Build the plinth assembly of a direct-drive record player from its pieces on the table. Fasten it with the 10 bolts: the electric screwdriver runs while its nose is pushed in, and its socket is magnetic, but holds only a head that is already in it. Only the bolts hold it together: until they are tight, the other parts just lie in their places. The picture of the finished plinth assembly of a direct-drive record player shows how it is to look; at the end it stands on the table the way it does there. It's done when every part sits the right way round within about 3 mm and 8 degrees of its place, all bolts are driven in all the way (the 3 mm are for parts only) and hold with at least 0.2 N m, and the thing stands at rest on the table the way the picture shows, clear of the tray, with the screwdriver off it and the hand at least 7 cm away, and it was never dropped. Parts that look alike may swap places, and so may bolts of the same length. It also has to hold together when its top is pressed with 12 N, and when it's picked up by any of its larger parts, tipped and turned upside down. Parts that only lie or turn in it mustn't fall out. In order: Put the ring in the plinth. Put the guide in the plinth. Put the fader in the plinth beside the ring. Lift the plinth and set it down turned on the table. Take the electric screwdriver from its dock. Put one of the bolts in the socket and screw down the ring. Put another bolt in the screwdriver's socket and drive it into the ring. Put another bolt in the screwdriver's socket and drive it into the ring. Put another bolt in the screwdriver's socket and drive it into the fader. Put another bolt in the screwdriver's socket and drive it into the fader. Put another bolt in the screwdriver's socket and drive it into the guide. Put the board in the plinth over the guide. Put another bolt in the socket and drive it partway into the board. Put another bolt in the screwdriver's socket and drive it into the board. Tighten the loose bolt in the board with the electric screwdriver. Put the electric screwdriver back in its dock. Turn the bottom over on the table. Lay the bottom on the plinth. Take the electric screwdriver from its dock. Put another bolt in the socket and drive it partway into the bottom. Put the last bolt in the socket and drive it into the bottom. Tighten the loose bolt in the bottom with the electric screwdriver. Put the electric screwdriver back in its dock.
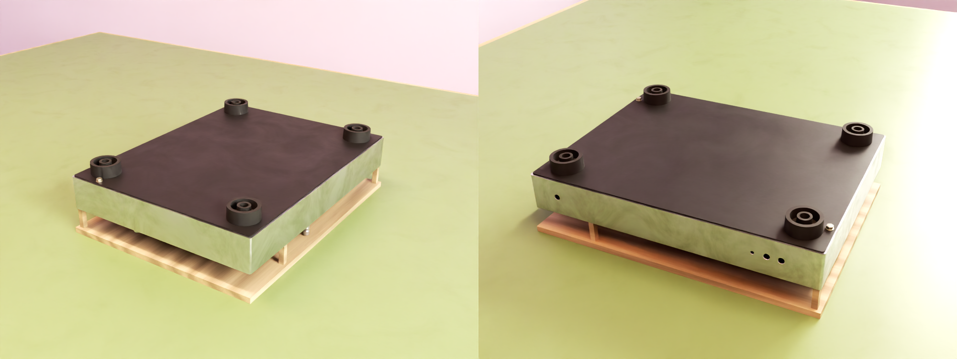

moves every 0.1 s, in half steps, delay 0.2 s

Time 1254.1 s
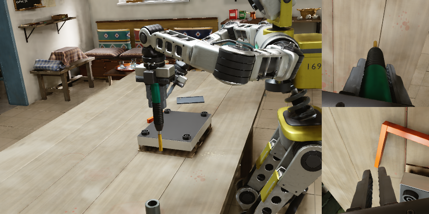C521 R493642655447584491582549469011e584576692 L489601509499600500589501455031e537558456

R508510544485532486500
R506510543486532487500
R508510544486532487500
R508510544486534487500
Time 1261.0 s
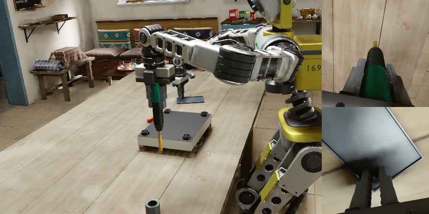C521 R517667717499600500450500413011e577585688 L489601509499600500589501455031e538558456

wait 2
R501498498
R504490497e503486504
R505482498
R513486495
R521498493
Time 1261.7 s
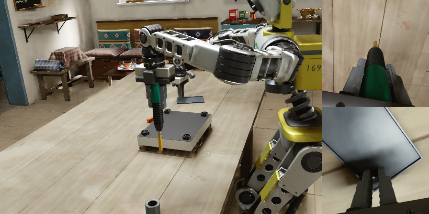C521 R517666717499600500450500413011e578582689 L489601509499600500589501455031e538558456

R516506494
R508508497
R503510499
R500510500500500500514
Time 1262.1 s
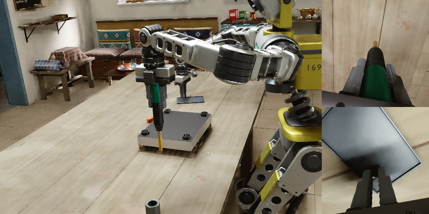C521 R520665715499600500451500413011e582581690 L489601509499600500589501455031e538558456

R500506500500500500506
hold
R500500500
hold
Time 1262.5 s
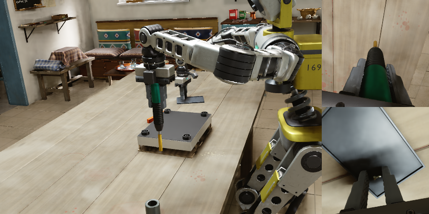C521 R520667715499600500451500413017e581582690 L489601509499600500589501455031e538558456

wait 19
R500494500
R500478500500498500500
R500470500500490500500
R501478498500478500500
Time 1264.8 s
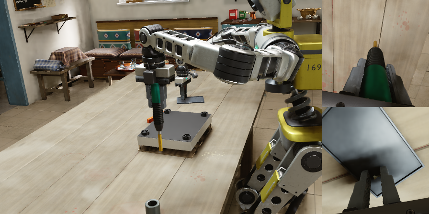C521 R520665715499600500451500413017e582581691 L489601509499600500589501455031e538558456

R497490496499468502500
R497496496497462501500
R498498499498462499496
R498498499500462500500
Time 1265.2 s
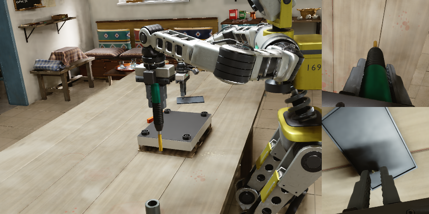C521 R520662715499600499471499404017e583581691 L489601509499600500589501455031e538558456

R496498498499462502500
R496498498499464502500
R496498498499464502500
R497498496499462502500
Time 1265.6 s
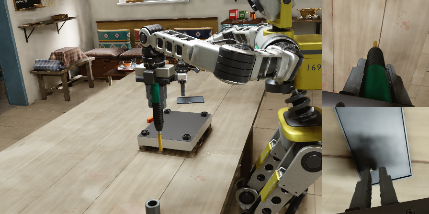C521 R519661715499600498499498400013e583581691 L489601509499600500589501455031e538558456

R499498497500462500500
R499498497500464500500e497494501
R498498499499464502500 Le499500502
R497496501499464502500
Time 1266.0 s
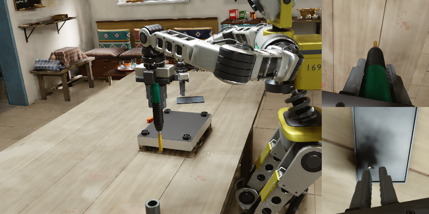C521 R519661714499600498527498404013e583581691 L489601509499600500589501455031e538559457

R498496499499464502500 L500496500500500500500
R499500497499462502500
R498498499499462502496
R498498499499464502500
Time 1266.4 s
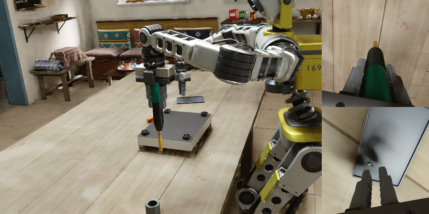C521 R518660714498600497550498413013e582580691 L489601509500600500589500455031e538558457

R498498499501464503500
R498498499501462503500
R498498499499462502500
R496500498499464502500
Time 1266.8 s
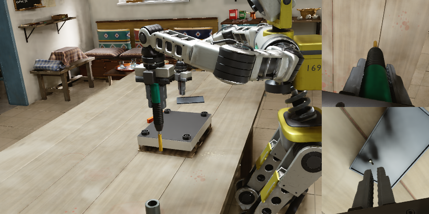C521 R518660713497600496575499433008e583580691 L489601509500600500589500455031e538558457

R496504498499472502500
R500512500500484500500
R501516498
hold
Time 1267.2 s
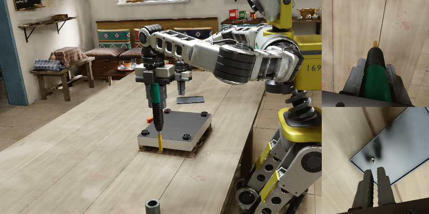C521 R517661713498600495587499450008e582581690 L489601509500600500589500455031e538558457

hold
hold
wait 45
R501504503500502500500
R501510503500504500500
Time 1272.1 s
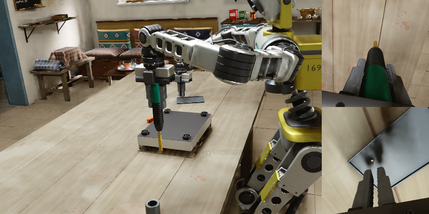C521 R517662713498600495587499450008e581582690 L489601509500600500589500455031e538558457

R499512502500506500500
R501512503500508500500
R501512503
R499512502
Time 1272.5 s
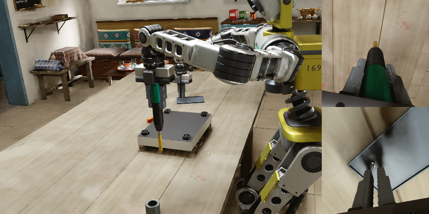C521 R517664713498600495585499447008e581583690 L489601509500600500589500455031e538558457

R498510499
R500508500
R502508501
R500506500
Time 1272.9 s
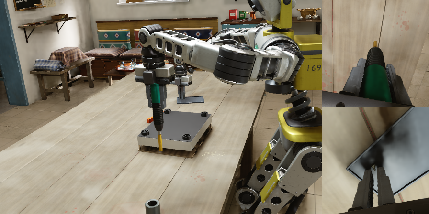C521 R517667713498600495584499446008e580584690 L489601509500600500589500455031e538558457

R500504500
hold
R500502500500500500492
hold
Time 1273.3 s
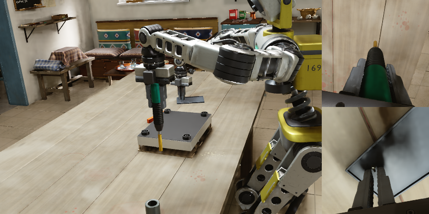C521 R517668713497600495584499446008e580584689 L489601509500600500589500455031e538558457

hold
hold
hold
hold
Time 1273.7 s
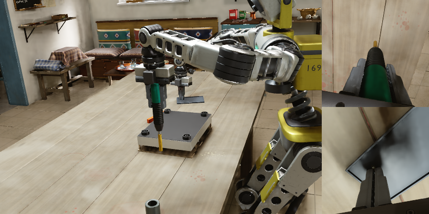C521 R517668713497600495584500446002e579584689 L489601509500600500589500455031e538558457

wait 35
R502494501
R502478501
R495464493505496504500
R481464471511486510500
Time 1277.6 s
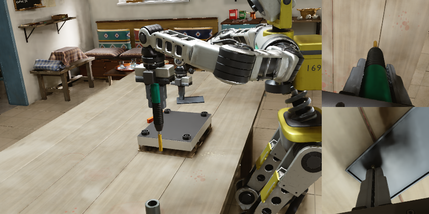C521 R517666714498600495584499446002e580583690 L489601509500600500589500455031e538558457

R470470452516476512500
R463476442518472513500
R461480439518472513500
R457478437518472513500
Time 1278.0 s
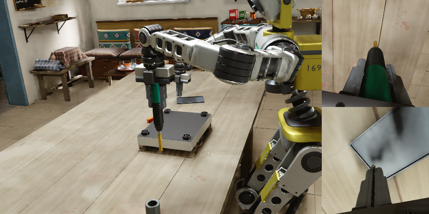C521 R512659706491599504590510458002e584580691 L489601509500600500589500455031e538558457

R460476436519472516500e492486498
R461474437519472516500
R468476438517472515500
R472480438518470513500
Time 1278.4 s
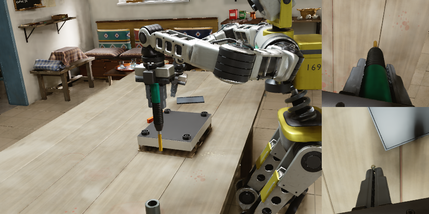C521 R503654693478596515595525480002e584578691 L489601509500600500589500455031e538558457

R475480437520470514500
R478480436520472514500
R479480437519472516500
R481482438517472515500
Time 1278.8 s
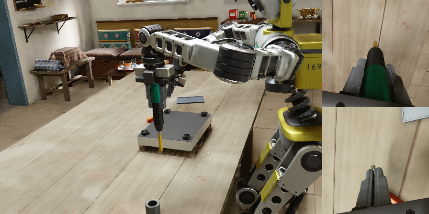C521 R497649677462590523593537508002e581577691 L489601509500600500589500455031e538558456

R484484437518472513500e479496492
R485482435520472514500
R485480435520472514500
R488482437520472514500
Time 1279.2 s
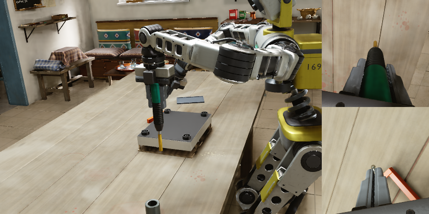C521 R493645663448581526584543533002e577577689 L489601509500600500589500455031e538558456

R492484438520472514500
R495484437517472515500
R495484436517472515500
R496484434520472514500e470502483
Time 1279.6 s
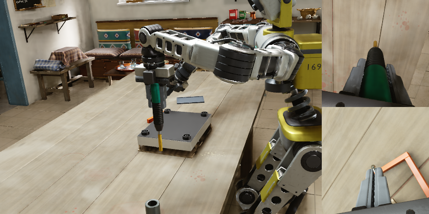C521 R491641649434571524569545556002e572578687 L489601509500600500589500455031e538558456

R497484432520472514500
R500486431520470514500
R503488433520470514500
R505488434519472516500
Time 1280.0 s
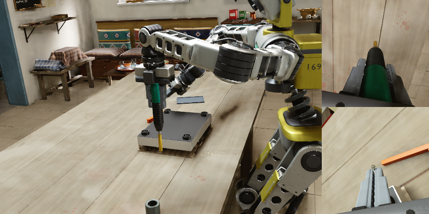C521 R490638634422560518550541576002e566579683 L489601509500600500589500455031e538558456

R508490433517472515500e468506478
R513492431518472513500 Le499506502
R515490432520472514500
R518490431520472514500
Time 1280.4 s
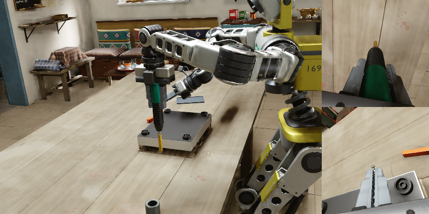C521 R492636619414550509528534590002e559580678 L489601509500600500589500455031e537559457

R521494428520472514500
R525492425520472514500
R528492427517472515500
R530492428517472515500
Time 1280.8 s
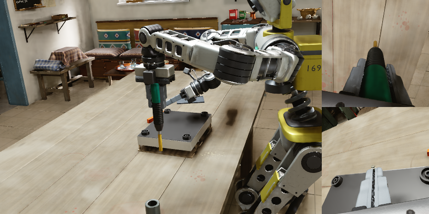C521 R496634604408539497505521598002e552582671 L489601509500600500589500455031e537558457

R529492430520472514500
R528494432518472513500
R526496441514476511500
R517498459512484508500
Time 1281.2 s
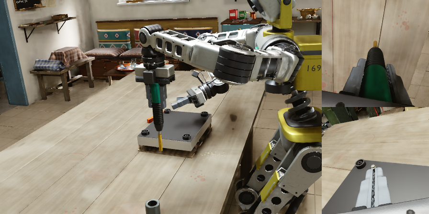C521 R502632590407532484486508599002e547584665 L489601509500600500589500455031e537558457

R509498478507492503500
R502500492502496501500
R501500498
hold
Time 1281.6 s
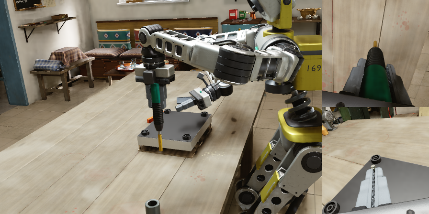C521 R505632582407529476475500597002e543585660 L489601509500600500589500455031e537558457

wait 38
L501496503
L505490518
L507480537
L512468559
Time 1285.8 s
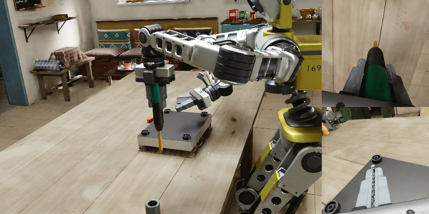C521 R505632582407529476475500597002e544585660 L489600510500600500590500456031e537558457

L518460578
L520460587
L518464591e466464557
L518470591
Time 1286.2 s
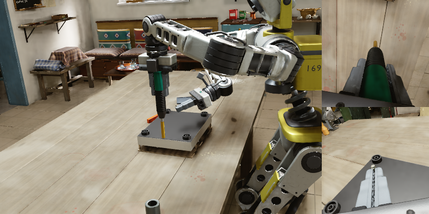C521 R505632582407529476475500597002e544585660 L493593525500600500589500455031e531553466

L520474592
L522476593
L521476595
L521480595e481472577
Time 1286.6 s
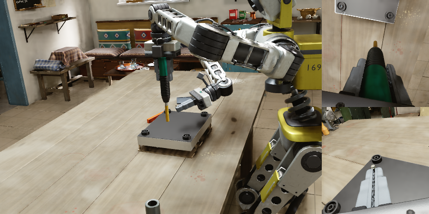C521 R505632582407529476475500597002e544585660 L497588545500600500589500455031e524546480

L520484596
L520492596
L520498596
L518500586
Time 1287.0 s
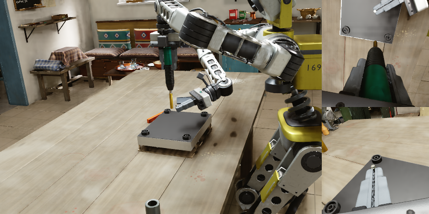C521 R505632582407529476475500597002e544585660 L502585566500600500589500455031e520542498

L514500571
L510506543
L505514518e501498516
L500516504
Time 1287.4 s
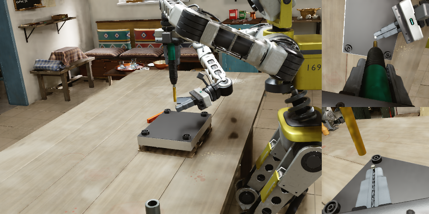C521 R505632582407529476475500597002e544585660 L505585581500600500589500455031e519541510

L500512500
L500508500
R500498500
hold
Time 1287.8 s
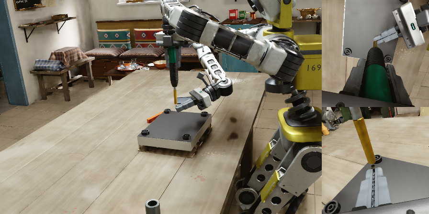C521 R505632582407529476475500597002e544585660 L505589582500600500589500455031e519541512

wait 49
L503500499
L503502499
L501502498
L500502500
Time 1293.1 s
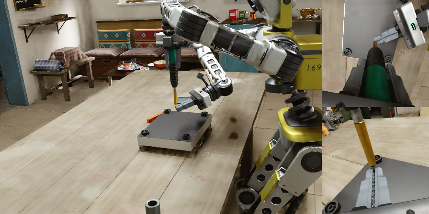C521 R505632582407529476475500597002e544585660 L505589582500600500589500455031e519542512

L500502500
L500502500500492500500
L500500500500476500500
L500500500500464500500
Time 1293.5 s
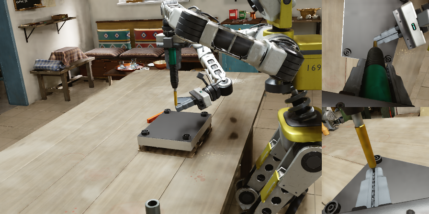C521 R505632582407529476475500597002e544585660 L505590582500600500590500456031e519542512

L500498500500462500500
L500498500500462500500
L502498501500462500500
L502498501500462500500
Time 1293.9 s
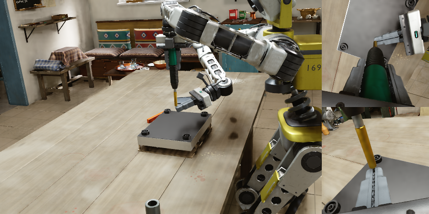C521 R505632582407529476475500597002e544585660 L505590582500600500598500480031e519541512

L502498501500462500500
L502498501500460500500
L502498501500462500500
L502498501501462498500
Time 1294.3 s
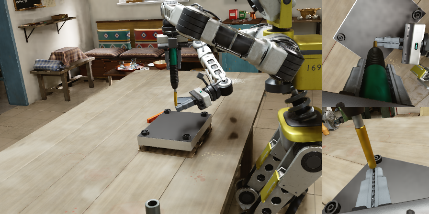C521 R505632582407529476475500597002e544585660 L505590582500600500600500506031e520540512

L502498501501462498500
L502498501501462498500e508486502
L502500501501462498500
L502500501501462498500
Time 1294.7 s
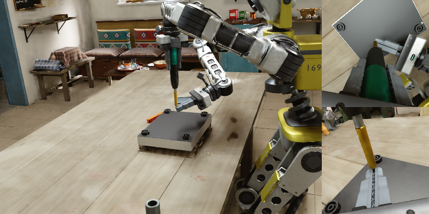C521 R505632582407529476475500597002e544585660 L506590583500600500594501535031e520538512

L500500500500462500500
L500500500500462500500
L500498500500462500500
L498500499500462500500
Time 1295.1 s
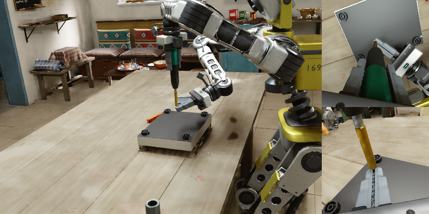C521 R505632582407529476475500597002e544585660 L506590583500600500578500563031e522535513

L498502499500462500500
L500502500500470500500
L500502500500486500500
hold
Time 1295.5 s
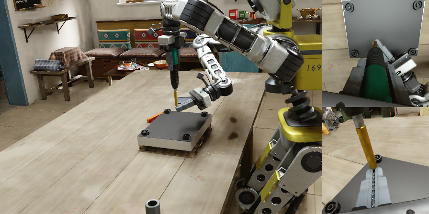C521 R505632582408529476475500597002e544585660 L505590583500600500557500582031e523534513

hold
hold
hold
hold
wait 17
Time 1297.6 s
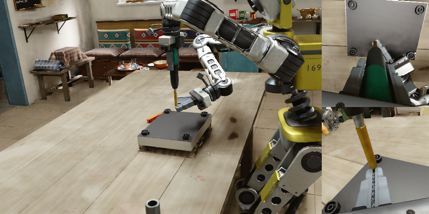C521 R505632582408529476475500597002e544585660 L505590583500600500554500584031e523534513

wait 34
L500500500
L500498500
L498494499
hold
L498498499
L498502499
hold
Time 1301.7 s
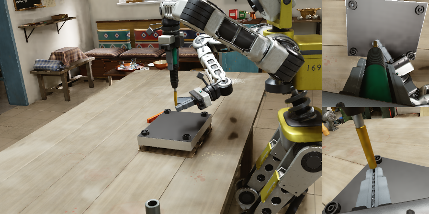C521 R505631582407529476475500597002e544585660 L505590583501600500554500584031e523534513

L500502500499514502500
L502504501499530502500
L500502500500538500500
L500502500500540500500
